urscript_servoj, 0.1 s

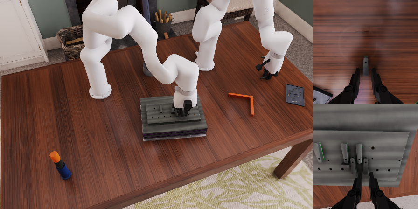R joints 43 15 -1 116 0 49 -125, 444 5 886, 0 -1 -100, 24 97 -1, 16. L joints -19 9 -31 148 11 25 -151, 293 629 785, 0 0 -100, -100 1 0, 26. Camera 1114 -387 1861, -60 23 -77, 35 94 1
servoj([0.7426, 0.2537, -0.0223, 2.0292, -0.0068, 0.8631, -2.1786]) # right
rq_move(209) # right
servoj([-0.3349, 0.1581, -0.5476, 2.5766, 0.2003, 0.4385, -2.6374]) # left
rq_move(182) # left

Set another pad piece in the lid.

servoj([-0.3338, 0.1544, -0.5496, 2.5768, 0.1961, 0.4410, -2.6346]) # left
rq_move(255) # left
